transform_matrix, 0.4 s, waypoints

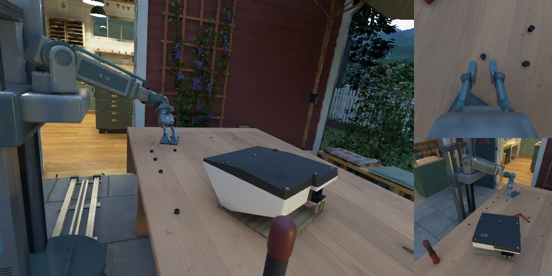R 530 99 813, 18 -68 -71, -96 -27 0, 26. Base. Camera 263 -1073 1163, 35 90 -26, 94 -34 10
matrix: 0.191 -0.964 0.184 0.530 -0.681 -0.265 -0.682 0.099 0.706 0.005 -0.708 0.813; gripper: 0.026
base: 0.000 0.000 0.000

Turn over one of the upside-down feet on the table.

matrix: 0.193 -0.964 0.183 0.539 -0.682 -0.266 -0.681 0.067 0.706 0.006 -0.709 0.777
